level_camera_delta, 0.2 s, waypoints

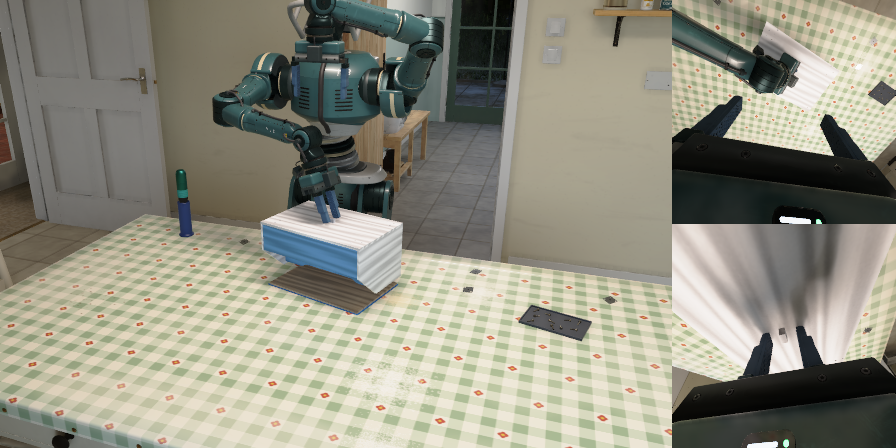R -14 556 1483, 29 93 -21, 58 1 81, 34. L -39 240 1497, 0 100 0, 94 0 -33, 110. Base. Camera 757, 0 36 93, 100 0 0

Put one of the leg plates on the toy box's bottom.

R500490501500500500500 L500500500
